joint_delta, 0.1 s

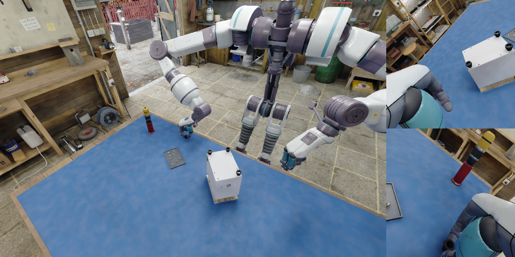R joints 80 60 -128 126 -145 92 -14, 357 -378 22, 0 -1 -100, 17 -99 1, 5, tips 22 40 153, 24 77 154, 9 56 79. L joints 41 74 -43 135 60 -64 27, 470 262 278, -8 4 -100, -86 50 9, 19, tips 21 -31 153, 23 -86 155, 8 -55 93. Torso joints 562. Base. Camera 1039 244 843, -60 -49 -64, -60 80 -5

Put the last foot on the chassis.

R510508503512506509494495t502510497i501491498m500500500 L500500500500500500500499t500501500i500500500m500500500 B500500500
